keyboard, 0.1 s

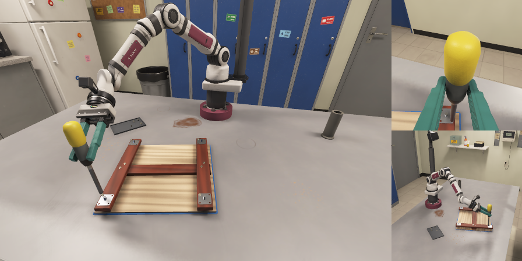R -265 262 327, -1 46 -89, -100 5 3, 29. Camera 434, -1 52 85, 100 2 0

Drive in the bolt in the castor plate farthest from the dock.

> f1 x29
